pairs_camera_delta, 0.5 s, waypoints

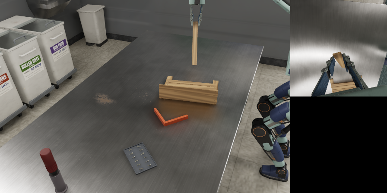R 332 -489 1648, 6 81 59, 99 3 -14, 30. Base. Camera 859, -6 -80 -59

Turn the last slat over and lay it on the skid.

position x=-70 y=-7 z=-88 rotation rx=+26.9 ry=-17.6 rz=-11.5 grip=-14 | base forward=+0 left=+0 turn_left=+0.0
